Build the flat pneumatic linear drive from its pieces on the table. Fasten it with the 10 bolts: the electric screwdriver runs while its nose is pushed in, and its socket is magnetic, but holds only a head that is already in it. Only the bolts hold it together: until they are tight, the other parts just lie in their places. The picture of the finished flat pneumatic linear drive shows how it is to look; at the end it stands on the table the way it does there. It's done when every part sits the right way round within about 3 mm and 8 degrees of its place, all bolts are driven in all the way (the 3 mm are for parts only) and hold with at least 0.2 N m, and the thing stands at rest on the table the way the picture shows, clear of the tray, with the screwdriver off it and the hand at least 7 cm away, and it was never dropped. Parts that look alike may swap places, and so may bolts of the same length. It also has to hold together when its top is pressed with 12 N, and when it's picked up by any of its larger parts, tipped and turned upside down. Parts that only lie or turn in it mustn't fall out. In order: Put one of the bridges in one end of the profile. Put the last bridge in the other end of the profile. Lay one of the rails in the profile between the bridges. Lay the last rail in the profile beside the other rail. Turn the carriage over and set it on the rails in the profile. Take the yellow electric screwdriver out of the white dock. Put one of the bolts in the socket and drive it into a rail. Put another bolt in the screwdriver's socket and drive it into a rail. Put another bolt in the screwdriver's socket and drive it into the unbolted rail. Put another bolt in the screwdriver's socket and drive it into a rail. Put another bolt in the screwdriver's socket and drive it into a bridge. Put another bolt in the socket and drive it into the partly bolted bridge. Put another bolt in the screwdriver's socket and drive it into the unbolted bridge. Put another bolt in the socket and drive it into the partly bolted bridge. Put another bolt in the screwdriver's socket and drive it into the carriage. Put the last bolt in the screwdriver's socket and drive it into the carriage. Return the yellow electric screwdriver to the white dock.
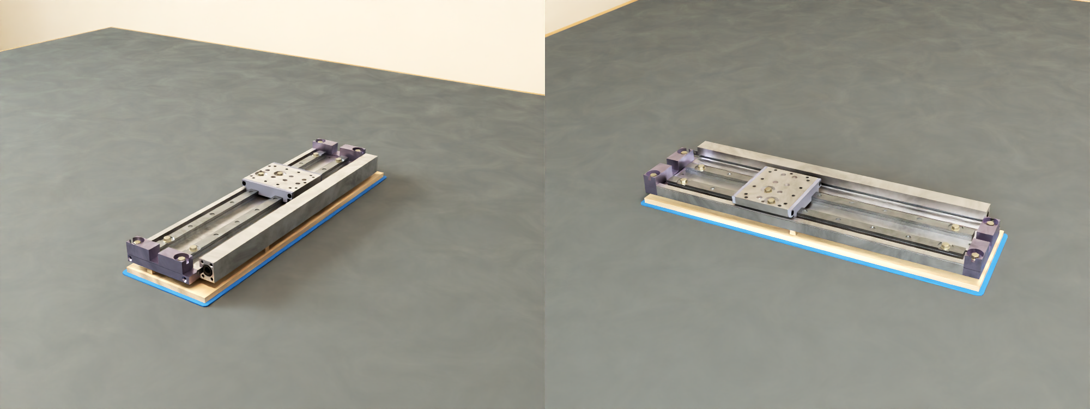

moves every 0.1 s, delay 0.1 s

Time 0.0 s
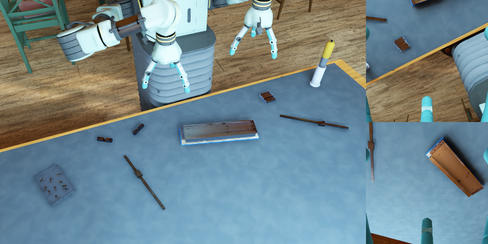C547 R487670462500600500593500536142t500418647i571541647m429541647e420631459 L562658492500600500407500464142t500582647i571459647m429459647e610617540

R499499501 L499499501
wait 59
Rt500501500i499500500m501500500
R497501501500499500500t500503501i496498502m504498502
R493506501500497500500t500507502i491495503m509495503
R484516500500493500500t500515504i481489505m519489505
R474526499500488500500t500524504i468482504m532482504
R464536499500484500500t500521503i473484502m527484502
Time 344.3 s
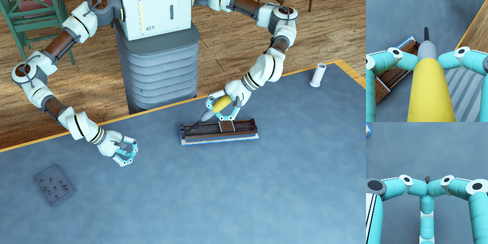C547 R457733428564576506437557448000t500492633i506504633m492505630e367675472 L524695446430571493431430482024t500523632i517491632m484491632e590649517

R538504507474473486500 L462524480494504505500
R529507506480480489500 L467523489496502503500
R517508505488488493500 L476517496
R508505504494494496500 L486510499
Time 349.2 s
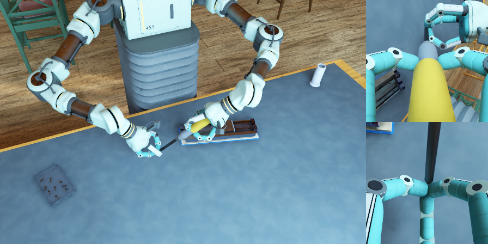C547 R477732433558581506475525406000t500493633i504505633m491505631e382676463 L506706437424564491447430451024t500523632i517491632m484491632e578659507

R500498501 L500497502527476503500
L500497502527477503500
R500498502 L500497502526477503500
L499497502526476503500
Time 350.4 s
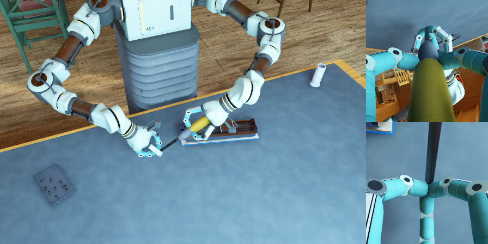C547 R478732433558582506475525406000t500493633i504505633m491505631e382676462 L506706437426566489525512404024t500523632i517491632m484491632e579652507

L500498502509492500500
hold
R501498502
L500499502500500500500
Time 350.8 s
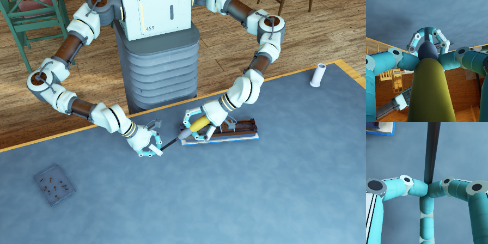C547 R478732433558582506475525406000t500493633i504505633m491505631e382675462 L506705437426567489537526411024t500523632i517491632m484491632e578650506

hold
L500498502
hold
hold
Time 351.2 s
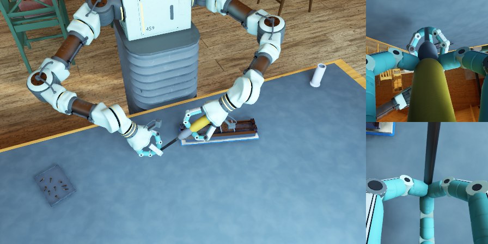C547 R478731433558582506475525406000t500493633i504505633m491505631e382675462 L506705437426566489537526411024t500523632i517491632m484491632e578650507

R500498501
R499499501500500501500
R498499501
R498500501t500503498i498496497m501500500 Li480515480
R497501501t500502498i499496498m500501500
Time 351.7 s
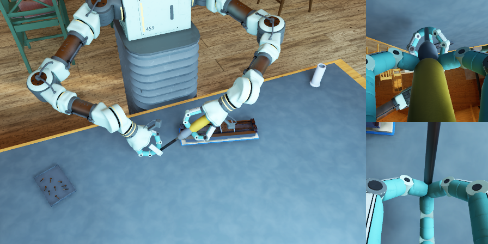C547 R478732433557582506475524406000t500493633i504505633m491505631e382675462 L506705437426567489536526411024t500523632i517491632m484491632e578650506

R496502501
R493504500t500502499i498497499m499501501
R491506500i498498499
R489508500
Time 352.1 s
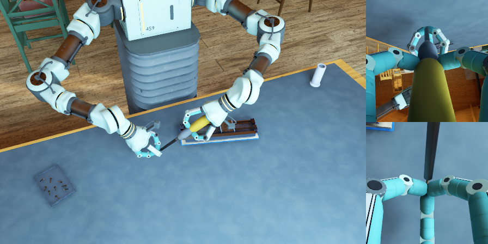C547 R476733433557582506475525406001t500492633i505504633m490506631e381675462 L506705437426566489536526411024t500523632i517491632m484491632e578651506

R489509501 Li479514481
R491508501
R502497501
hold
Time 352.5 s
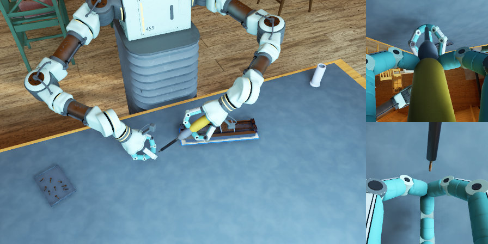C547 R472737433557582506475524406001t500493633i505504633m490506632e379676464 L506705437426567489537526411024t500523632i517491632m484491632e578650506

R506493502
hold
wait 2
R499500501
R497501501
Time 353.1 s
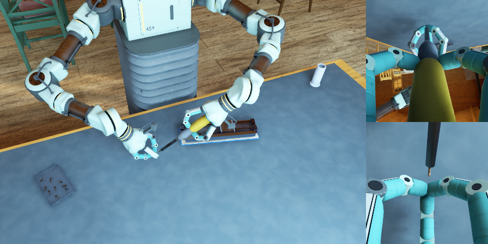C547 R474735433557582506475525406001t500493633i505504633m490506632e380676463 L506705437426567489537526411024t500523632i517491632m484491632e578650506

R495503501
R495503501
R497503501
hold
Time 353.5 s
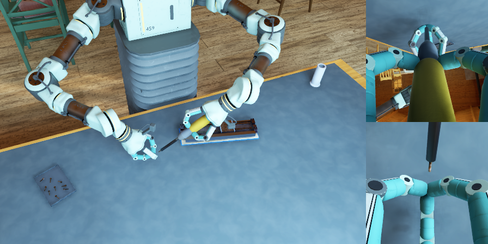C547 R472736433557582506475524406001t500493633i505504633m490506632e379676464 L506705437426567489537526411024t500523632i517491632m484491632e578650506

hold
hold
hold
hold
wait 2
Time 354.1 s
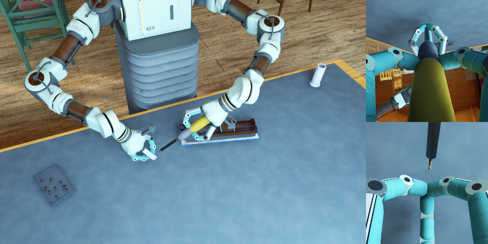C547 R472737432557582506475524406001t500493633i505504633m490506632e379676464 L506705437426567489537526411024t500523632i517491632m484491632e578650506

hold
hold
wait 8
Lm515509489
Li479513481
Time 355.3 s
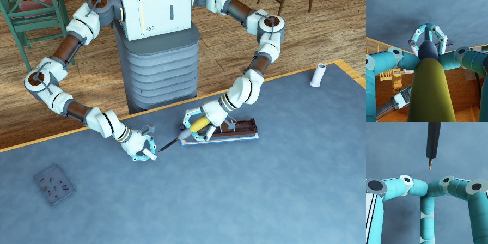C547 R472737432557582506475524406001t500493633i505504633m490506632e379676464 L506705437426567489537526411024t500523632i517491632m484491632e578650506

hold
Li479514481
hold
hold
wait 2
